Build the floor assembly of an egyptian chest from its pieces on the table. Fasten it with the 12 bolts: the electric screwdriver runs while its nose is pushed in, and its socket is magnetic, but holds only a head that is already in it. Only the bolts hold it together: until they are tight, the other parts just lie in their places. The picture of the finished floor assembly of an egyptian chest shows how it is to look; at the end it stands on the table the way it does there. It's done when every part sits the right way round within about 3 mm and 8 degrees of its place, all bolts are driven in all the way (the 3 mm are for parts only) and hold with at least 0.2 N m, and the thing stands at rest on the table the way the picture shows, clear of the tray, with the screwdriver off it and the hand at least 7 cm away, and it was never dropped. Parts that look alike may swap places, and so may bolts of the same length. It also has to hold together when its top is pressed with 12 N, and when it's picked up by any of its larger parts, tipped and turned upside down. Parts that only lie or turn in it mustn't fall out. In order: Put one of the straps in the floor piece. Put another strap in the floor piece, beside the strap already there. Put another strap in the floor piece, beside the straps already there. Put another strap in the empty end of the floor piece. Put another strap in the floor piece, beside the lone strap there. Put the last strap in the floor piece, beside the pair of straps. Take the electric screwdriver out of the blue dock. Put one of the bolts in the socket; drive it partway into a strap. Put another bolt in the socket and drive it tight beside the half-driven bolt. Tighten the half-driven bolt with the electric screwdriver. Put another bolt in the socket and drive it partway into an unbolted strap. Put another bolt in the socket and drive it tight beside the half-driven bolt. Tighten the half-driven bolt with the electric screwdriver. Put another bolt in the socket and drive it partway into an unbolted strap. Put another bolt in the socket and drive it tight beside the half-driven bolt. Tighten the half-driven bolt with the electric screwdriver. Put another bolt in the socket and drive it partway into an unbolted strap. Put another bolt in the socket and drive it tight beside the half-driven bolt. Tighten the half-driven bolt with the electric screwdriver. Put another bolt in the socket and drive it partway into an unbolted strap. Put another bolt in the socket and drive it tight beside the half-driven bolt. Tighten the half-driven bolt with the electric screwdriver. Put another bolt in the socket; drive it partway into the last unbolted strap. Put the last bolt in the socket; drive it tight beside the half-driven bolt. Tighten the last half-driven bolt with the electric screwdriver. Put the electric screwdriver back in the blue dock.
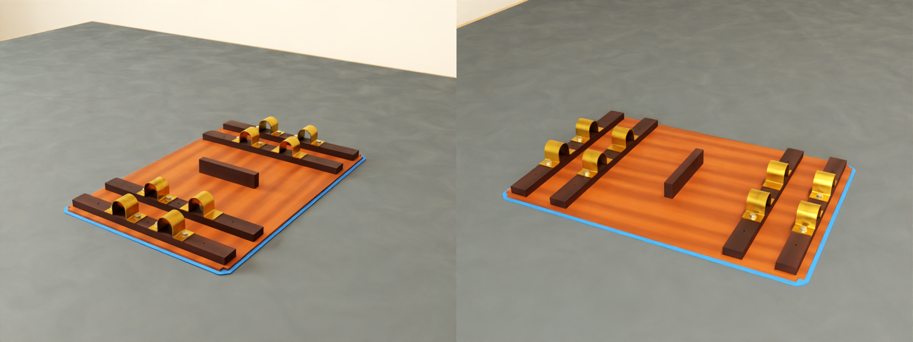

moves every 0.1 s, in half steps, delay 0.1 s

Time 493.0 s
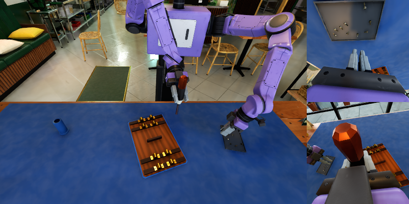C543 R532604363516548414402500482035e488504434 L590649355473596505469496405010e631541410

L508534500
L503528503
L501518501
hold
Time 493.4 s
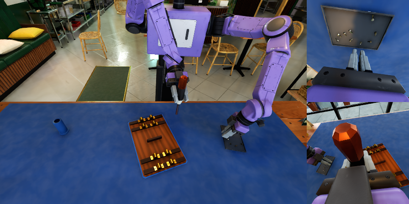C543 R532604362516549414402500482035e488504434 L592654355475597506474500403010e630544409

hold
hold
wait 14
L501500499500502500500
L506500497500506500500
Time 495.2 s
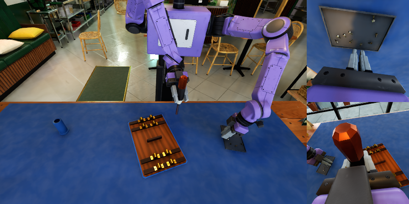C543 R532604362516549414402500482035e488504434 L592655355475597506474499403010e630544409

L510502496501510499500
L511504494501512499500
L509506494500510500500
L506508497
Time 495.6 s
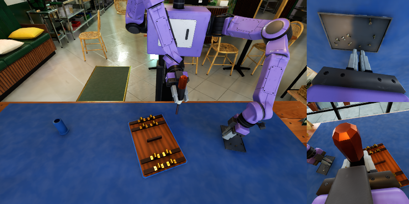C543 R532604362516549414402500482035e488504434 L594656355476597508468500405010e629546408

L501510499
L501510501
L499508501
L500506500
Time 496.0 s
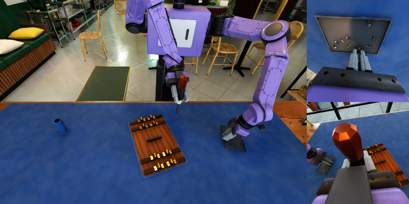C543 R532604362516549414402500482035e488504434 L594657354476597508467500405010e629547408

L499504501
hold
hold
L500500500500500500497
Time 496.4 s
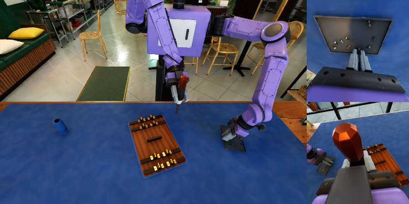C543 R532604362516549414402500482035e488504434 L594658355476597508467500405010e629548408

hold
L500500500
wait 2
L501500501
L503500500
L506500500
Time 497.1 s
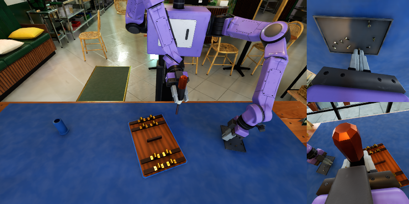C543 R532604362516549414402500482035e488504434 L594658354476597508467500405005e629548408

L507500499
L507500499
hold
L504498499
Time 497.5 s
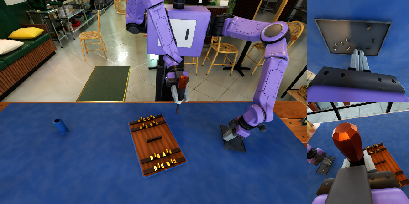C543 R532604362516549414402500482035e488504434 L595658354476597508467500405005e630548408

L506500500
L506500500
L503504500
L501504499
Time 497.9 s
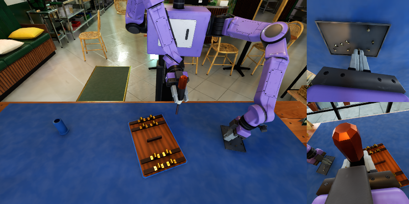C543 R532604362516549414402500482035e488504434 L596658354476597508467500405004e630548408

L500506500
L500500500
hold
hold
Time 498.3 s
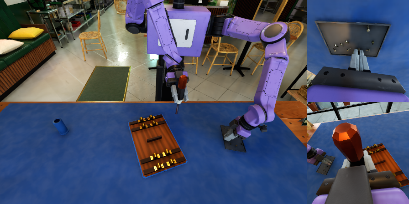C543 R532604363516548414402500482035e488504434 L596658354476597508467500405004e630548408

hold
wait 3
L500500500500500500497
hold
hold
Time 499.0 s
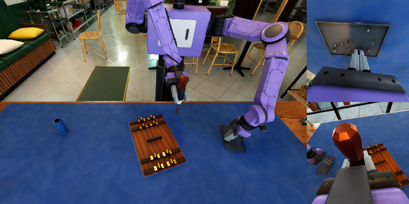C543 R532604362516548414402500482035e488504434 L596658354476597508467500405002e630549408

hold
L499498501
L499494501500500500509
L500488500
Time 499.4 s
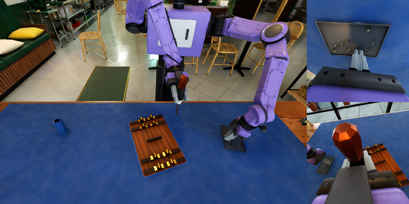C543 R532604362516549414402500482035e488504434 L596658354476597508467500405002e630548408

L501482501
L501480501500500500509
hold
L500494500500500500509
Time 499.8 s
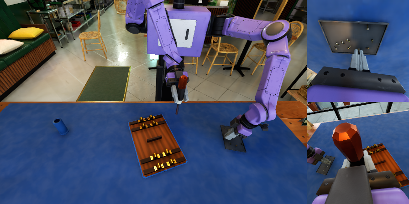C543 R532604362516548414402500482035e488504434 L596655354476597508467500405003e630546409

hold
L500500500
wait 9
L500494500
L500480500
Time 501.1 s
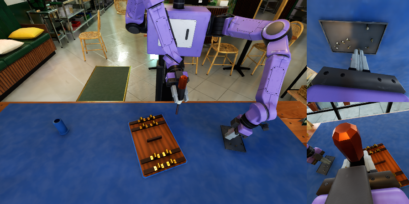C543 R532604362516549414402500482035e488504434 L596655354476597508467500405003e631546409

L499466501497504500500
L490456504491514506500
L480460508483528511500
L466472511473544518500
